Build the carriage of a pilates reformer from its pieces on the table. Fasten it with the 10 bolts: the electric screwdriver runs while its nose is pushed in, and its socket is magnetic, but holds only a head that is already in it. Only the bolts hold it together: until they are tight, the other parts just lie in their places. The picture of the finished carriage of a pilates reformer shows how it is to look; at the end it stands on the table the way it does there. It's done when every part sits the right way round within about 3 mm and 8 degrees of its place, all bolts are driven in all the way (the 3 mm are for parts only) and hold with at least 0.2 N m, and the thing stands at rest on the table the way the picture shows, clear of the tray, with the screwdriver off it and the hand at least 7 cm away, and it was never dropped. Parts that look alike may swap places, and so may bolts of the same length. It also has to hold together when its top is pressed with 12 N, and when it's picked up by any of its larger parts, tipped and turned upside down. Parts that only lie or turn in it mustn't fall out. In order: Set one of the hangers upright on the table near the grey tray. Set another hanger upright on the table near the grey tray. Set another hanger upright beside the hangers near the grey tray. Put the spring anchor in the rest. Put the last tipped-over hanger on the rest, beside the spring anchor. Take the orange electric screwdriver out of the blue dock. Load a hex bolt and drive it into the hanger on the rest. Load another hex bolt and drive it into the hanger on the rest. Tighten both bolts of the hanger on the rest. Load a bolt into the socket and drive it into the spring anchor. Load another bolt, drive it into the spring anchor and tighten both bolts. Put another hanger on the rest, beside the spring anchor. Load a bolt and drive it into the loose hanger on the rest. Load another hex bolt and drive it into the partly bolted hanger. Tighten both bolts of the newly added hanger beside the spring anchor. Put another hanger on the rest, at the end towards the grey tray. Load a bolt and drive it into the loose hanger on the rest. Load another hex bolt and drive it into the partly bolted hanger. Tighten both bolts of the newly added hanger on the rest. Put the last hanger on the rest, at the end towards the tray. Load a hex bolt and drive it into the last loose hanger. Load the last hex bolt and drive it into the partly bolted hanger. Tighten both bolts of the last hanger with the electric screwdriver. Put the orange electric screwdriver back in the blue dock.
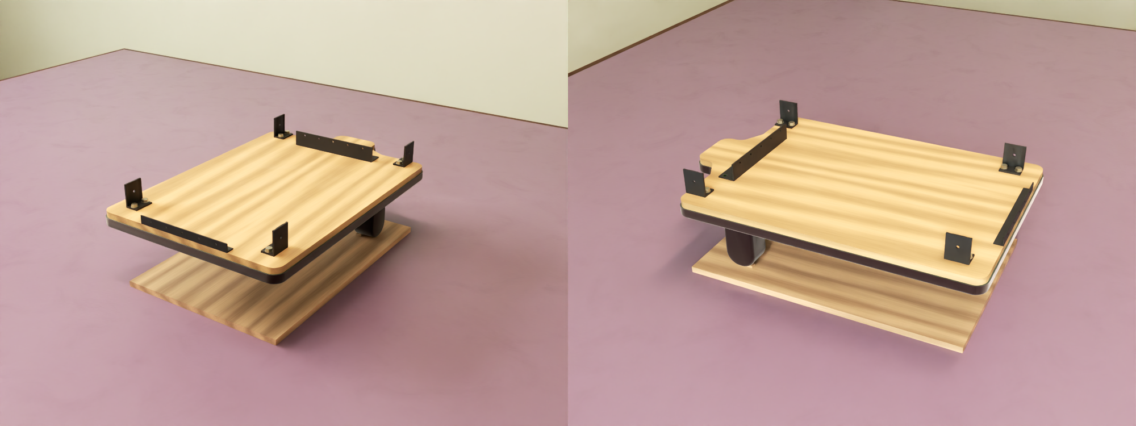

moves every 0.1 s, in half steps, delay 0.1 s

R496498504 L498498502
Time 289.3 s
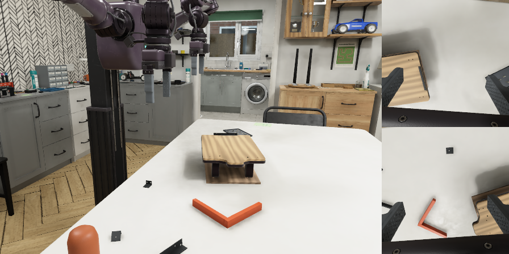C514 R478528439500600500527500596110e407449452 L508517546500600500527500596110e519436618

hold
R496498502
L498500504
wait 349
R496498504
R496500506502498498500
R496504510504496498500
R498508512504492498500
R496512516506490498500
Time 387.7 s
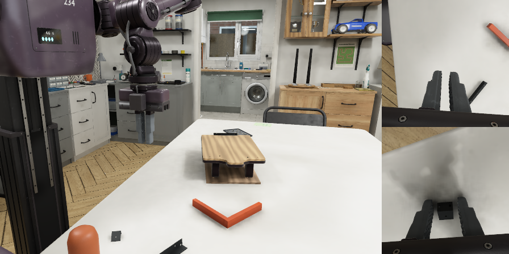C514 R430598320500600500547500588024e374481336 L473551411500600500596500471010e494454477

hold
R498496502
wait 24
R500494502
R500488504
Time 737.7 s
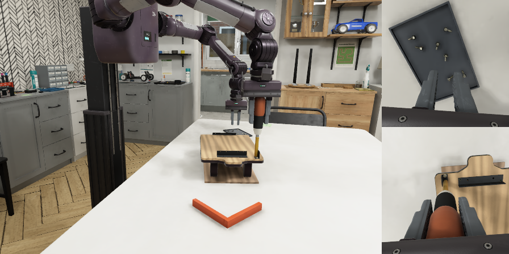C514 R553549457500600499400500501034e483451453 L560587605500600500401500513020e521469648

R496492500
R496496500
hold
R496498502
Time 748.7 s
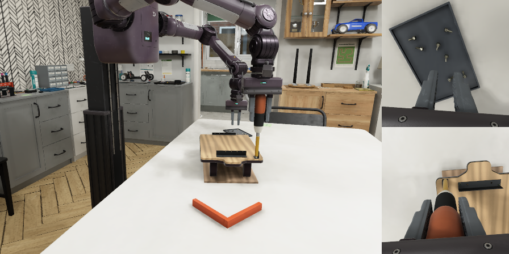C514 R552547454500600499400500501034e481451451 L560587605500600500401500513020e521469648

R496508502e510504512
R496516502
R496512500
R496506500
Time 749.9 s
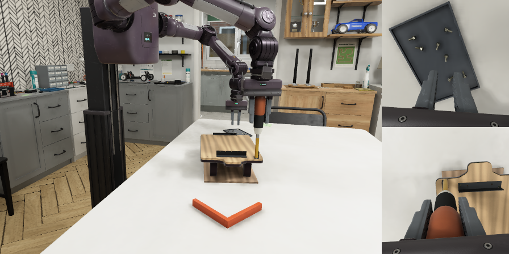C514 R552548454500600499400500501034e482451452 L560587605500600500401500513020e521469648

hold
hold
hold
hold
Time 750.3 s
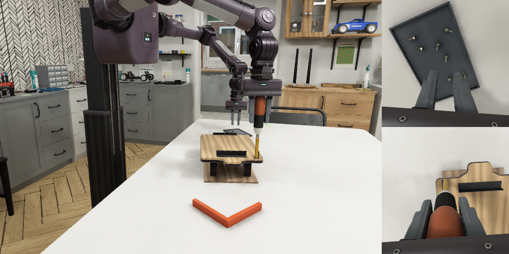C514 R552548454500600499400500501034e482451451 L560587605500600500401500513020e521469648

R498496500
R498496500500498500500
R498494500500486500500
R496492500500480500500
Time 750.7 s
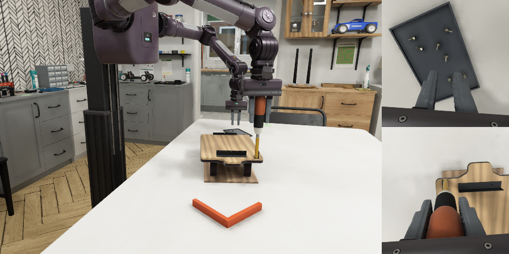C514 R552548454500600499400500499034e482450452 L560587605500600500401500513020e521469648

R496490500500498500500
R496486500500518500500
R494478500502516500500
R494472502
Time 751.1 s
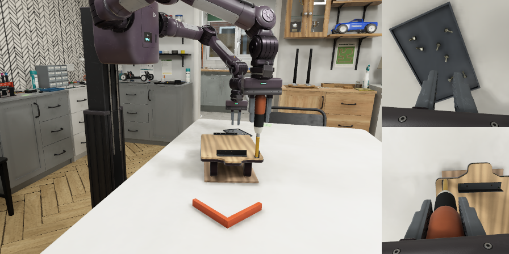C514 R553546454501600497400501501034e481450451 L560587605500600500401500513020e521469648

R492470504
R486470506
R482470508
R480474510
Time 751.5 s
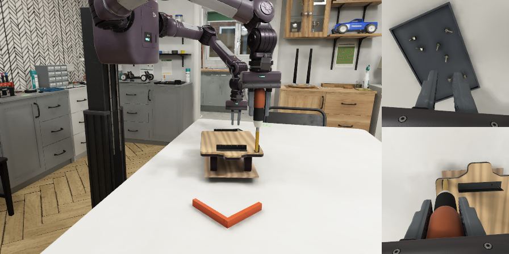C514 R552542454502600497400502501034e480447450 L560587605500600500401500513020e521469648

R480480510
R482484506
hold
hold
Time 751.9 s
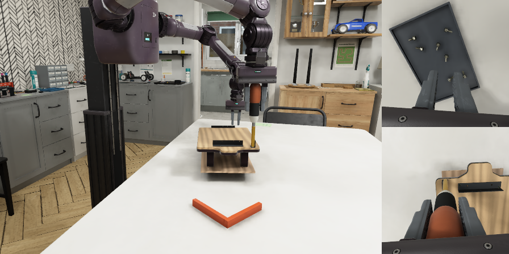C514 R549539456502600497400502501034e477445448 L560587605500600500401500513020e521469648

hold
hold
hold
hold
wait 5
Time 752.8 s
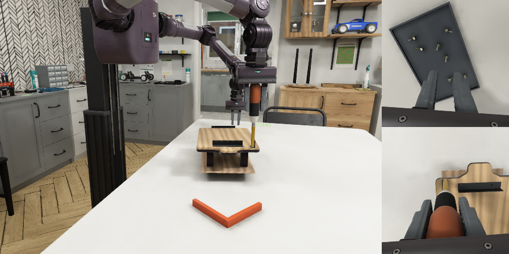C514 R549539456501600497400502501034e477445448 L560587605500600500401500513020e521469648

hold
hold
hold
hold
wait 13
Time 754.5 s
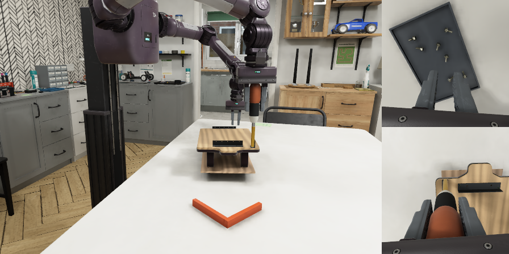C514 R549539456501600497400501501034e477445448 L560587605500600500401500513020e521469648

hold
hold
hold
R496498500
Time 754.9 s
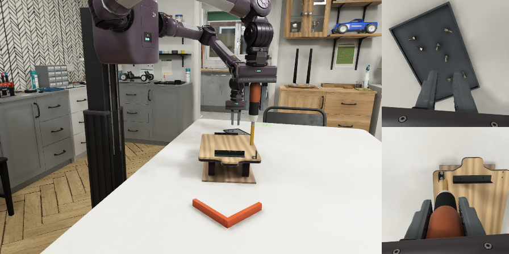C514 R548538456500600500400500501034e477445448 L560587605500600500401500513020e521469648

hold
hold
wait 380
L498500500500500500489
L498508498
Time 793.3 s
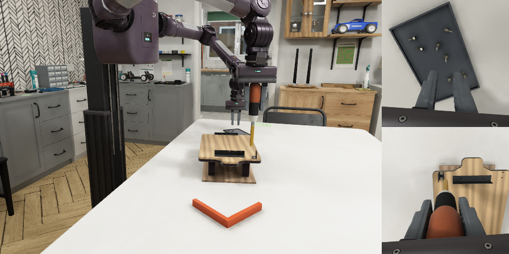C514 R548538456500600500400500501034e477445448 L560587605500600500401500513020e521470648

L496518496
L496526496
L496530496
L498528496
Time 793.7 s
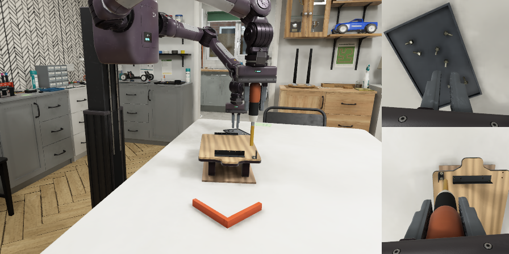C514 R548538456500600500400500501034e477445448 L560592604500600500401500513007e521472646

L498524498
L498516498
L496510500
L498504500
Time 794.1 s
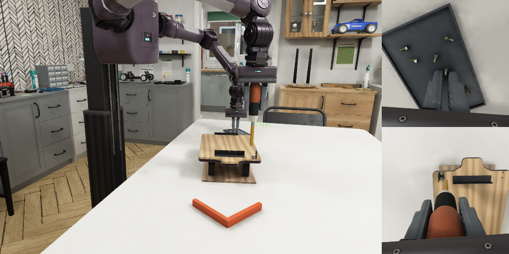C514 R548539456500600500400500501034e477445448 L560597604500600500401500513007e522475644

L498502500
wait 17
L498498500500500500493
hold
hold
hold
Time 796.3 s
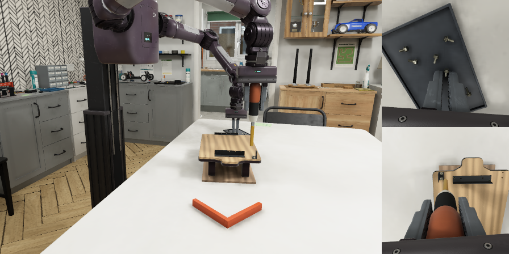C514 R548539456500600500400500501034e477445448 L560597603500600500401500513007e522475643

hold
hold
hold
hold
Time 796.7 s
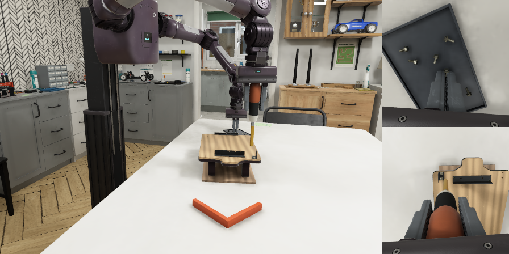C514 R548539456500600500400500501034e477445448 L560597603500600500401500513002e522475643

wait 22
L496496502
L496492500
L498482496498498498500
L498472492494496496500
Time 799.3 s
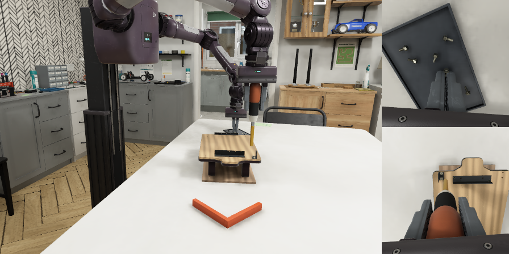C514 R548539456500600500400500501034e477445448 L559596603500600499401500513002e522474644

L494462486486494492500
L490456476480490490500
R496496504 L485458466476488490500
R494494506 L485462456474486488500
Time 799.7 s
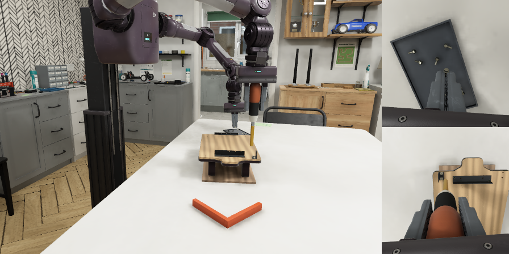C514 R548538456500600500400500501034e477445448 L558588599506599488400507506002e518472652

R492488516500498500500 L483466450472486488500
R493480530500494500500 L481470446470486489500
R491474552500490500500e510482514 L481474444470486489500
R489470572500488500500 L479476444470486491500
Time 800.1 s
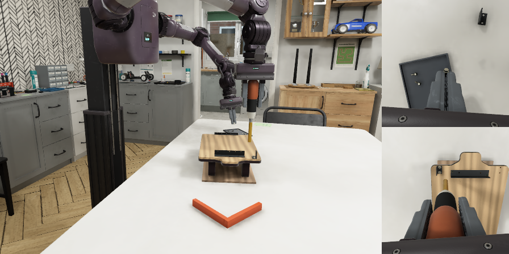C514 R547535463500600499400500497034e477443449 L554581586518592466402516491002e510471662

R487470582500486500500 L479478442468486491500
R485472582500484500500 L479480442468488491500
R487474584500484500500 L479480442468488491500
R486480586500484500500e521480534 L479482442468488493500
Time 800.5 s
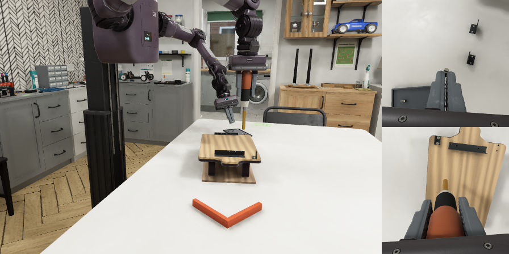C514 R545529481500600499401500485034e479439452 L550576574528581448404519477002e505474665

R486482586500486500500e521470542 L477482442468488493500
R486482586500486500500 L477482442468490493500
R486484586502484500500 L475484442466490495500
R486488586502484500500e525490542 L477484440466490495500
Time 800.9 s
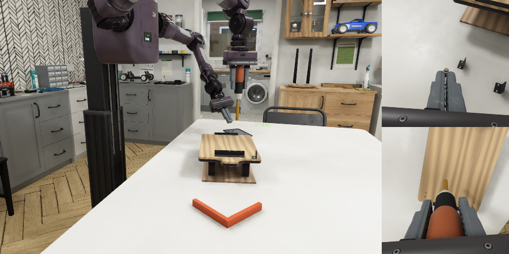C514 R542526501500600499404500474034e483435460 L546573561537564433408516465002e504479664

R485490584500484500500 L477486442466492495500
R488490586500486500500 L473486444466492495500e512542472
R486496588502486500500 L473488444466492495500
R484500586502484500500 L477490442468494497500
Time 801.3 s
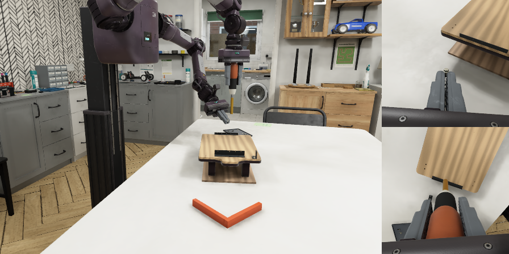C514 R540525518500600499407500464034e488433468 L541570550542547422410510457002e506486661

R485506578500484500500 L479492446470494497500
R487512568500488500500 L481494454472496496500
R491512550502492500500 L485496468480496496500
R493508532502494500500 L490496478488498498500
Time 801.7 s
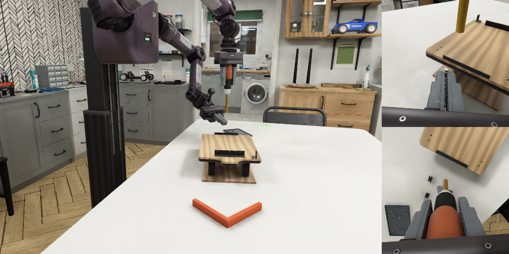C514 R538528536500600499411500454034e493435480 L537569539547526416412501452002e506499652

R494502514500496500500 L492498488494500500500
R496498504
hold
R496498498
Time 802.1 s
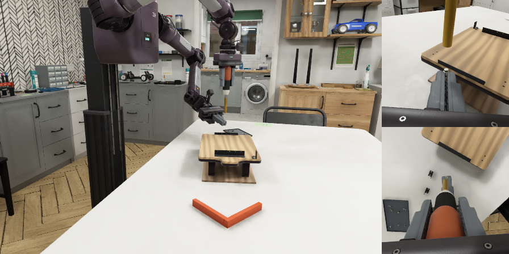C514 R537529538500600499412500453034e494436482 L537569538547524415412500452002e506500651

hold
L498498498
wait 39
R498502498
R496510498e502502504
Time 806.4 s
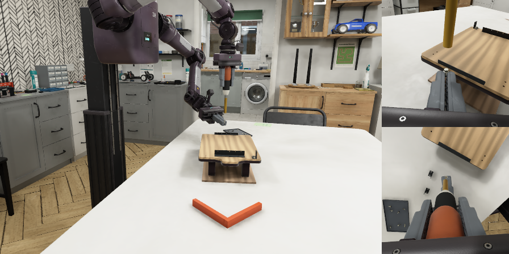C514 R537529538500600499412500453034e494436482 L537569538547524415412500452002e506500651

R496516498
R496520498
R496524496
R496522496
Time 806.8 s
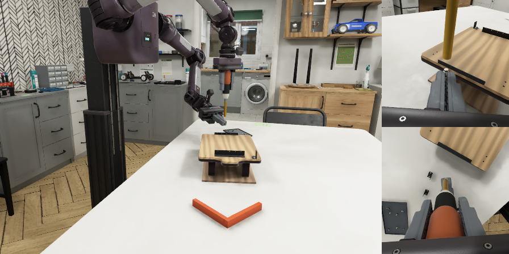C514 R537534537500600499412500453034e495438482 L537569538547524415412500452002e506500651

R496514498
R496506500
hold
hold
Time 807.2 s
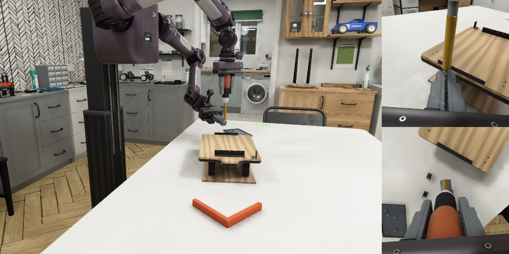C514 R537537537500600499412500453034e495440482 L537569538547524415412500452002e506500651

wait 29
R496500500
R496502500
hold
R498500498500512498500
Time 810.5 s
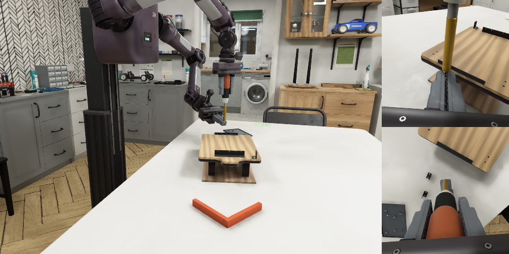C514 R537537538500600499412500453034e496440482 L537569538547524415412500452002e506500651

R496500498500554498500
R496498498500594500500e504516496 L498496498498500498500
R496498498500612500500e502508502
R496498500500616500500e502500506
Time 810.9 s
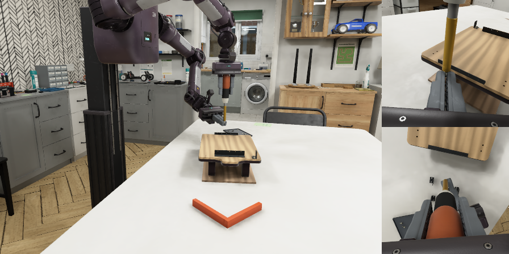C514 R537537537500600499401500489034e496442481 L537569538547524415412500452002e506500651

R494498500500616500500e502504504
R496496500500600500500e500496506
R496498498500538500500
R498496498500482500500e498486510
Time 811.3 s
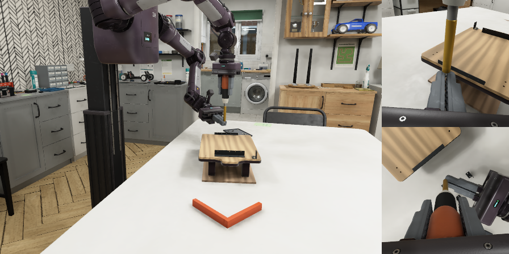C514 R537537538500600499427500569034e496442481 L537569538547523415412500452001e506501651

R496498498500476500500
hold
hold
hold
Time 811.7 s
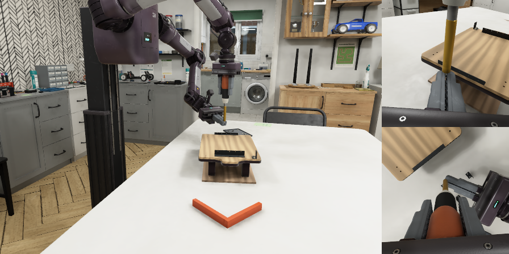C514 R537538538500600499419500559034e496440482 L537569538547523415412500452001e506501651

hold
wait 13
L498498500500500500514
L498498500500500500511
hold
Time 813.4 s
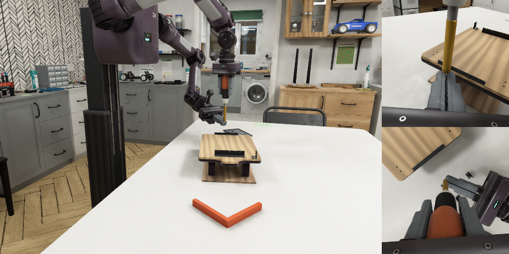C514 R537538538500600499419500559034e496440482 L537569538547523415412500452001e506501651

hold
hold
L496500498
hold
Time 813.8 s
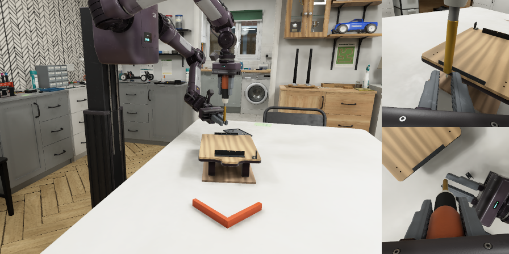C514 R536538538500600499419500559034e496440482 L537569538547523415412500452015e506501651

hold
hold
hold
hold
hold
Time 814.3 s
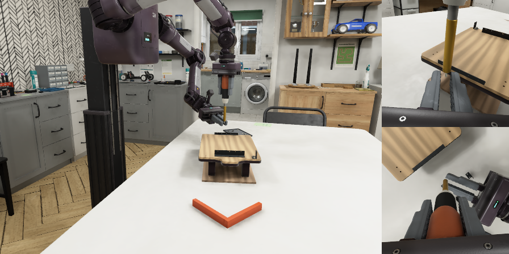C514 R536538538500600499419500559034e496440482 L537569538547523415412500452012e506501651

hold
hold
hold
hold
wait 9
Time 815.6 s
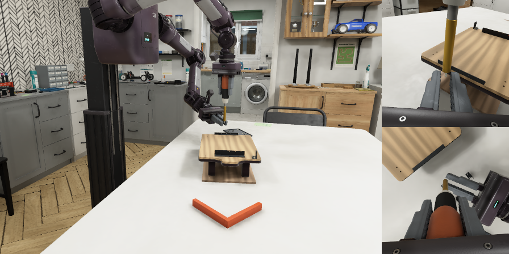C514 R536538538500600499419500559034e496440482 L537569538547523415412500452012e506501651

hold
hold
hold
hold
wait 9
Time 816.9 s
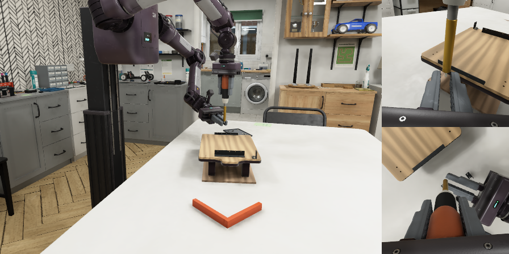C514 R536538538500600499419500559034e496440482 L537569538547523415412500452012e506501651

hold
hold
hold
hold
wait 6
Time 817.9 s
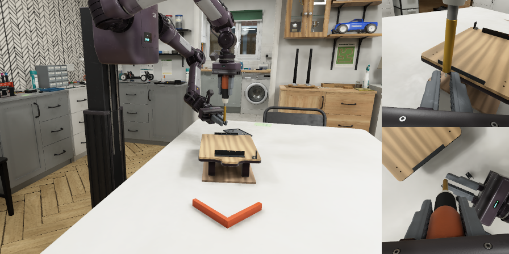C514 R536538538500600499419500559034e496440482 L537569538547523415412500452012e506501651

hold
hold
hold
hold
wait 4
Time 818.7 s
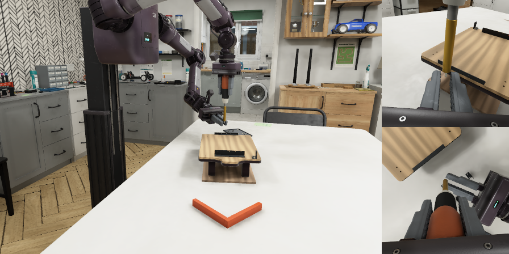C514 R536538538500600499419500559034e496440482 L537569538547523415412500452012e506501651

hold
hold
hold
hold
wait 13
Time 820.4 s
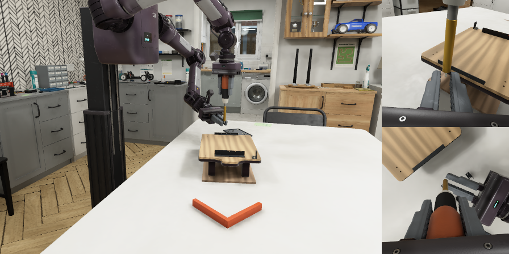C514 R536538538500600499419500559034e496440482 L537569538547523415412500452012e506501651

hold
L496498502
R498496498 L494496506
R498494496 L492496512
R496490490500498500500 L488496520
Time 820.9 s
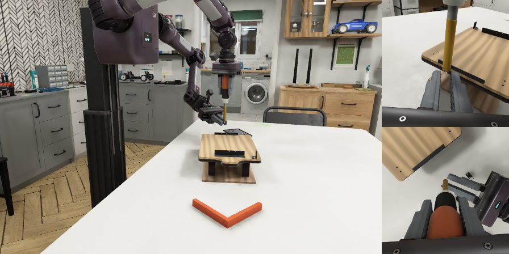C514 R537537537500600499420500559034e496440482 L536569539547523415412500452012e505500652

R496484478500494500500 L481492530
R497480462500490498500 L477490540502500500508
R495478440500488498500 L481492546508500500500
R495480420500484500500 L489494546514502500500
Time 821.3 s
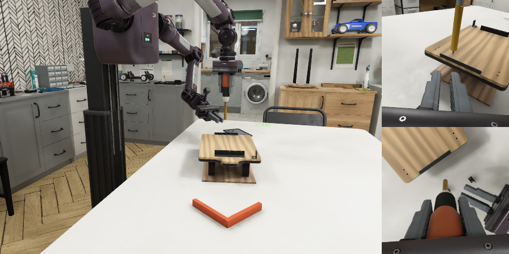C514 R537534531500600499416501555034e494438478 L533567547547525415412500452012e503497656

R492486408500482502500e469480445 L503498542520504498500e496454528
R492492404500482500500 L515502540526506498500
R492494402500480500500 L523508540530506499500
R494494402500480500500 L525508538532508499500
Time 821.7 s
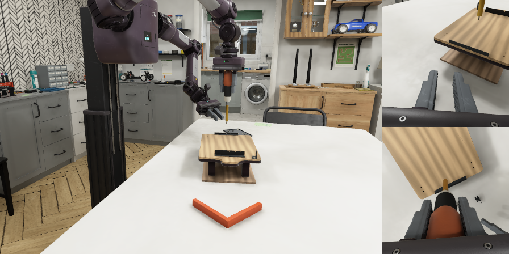C514 R536532511500600499410500543034e487434465 L534568556544539419411509456020e501488664

R494498402500482500500e463490457 L525506538532510499500
R494502402500482500500 L527508538532510499500
R494504402498480500500 L527510538532510501500
R496506400498480498500e467518459 L525512538532510501500
